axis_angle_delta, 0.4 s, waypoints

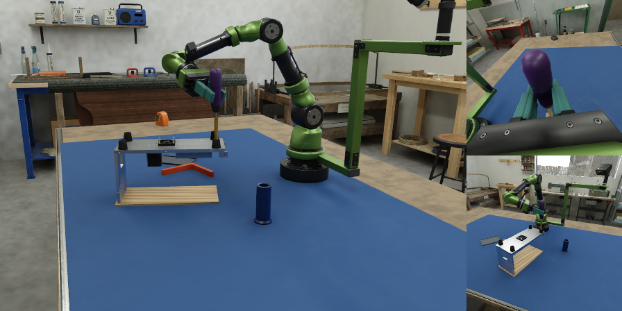R 369 116 312, -32 87 -37, 94 34 0, 29. Camera 768 1223 473, -36 -89 -27, -93 38 1

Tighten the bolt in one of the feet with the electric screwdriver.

position: 0.0 0.1 0.4; rotation: -0.92 0.29 -0.25 0.1; gripper: 0.0
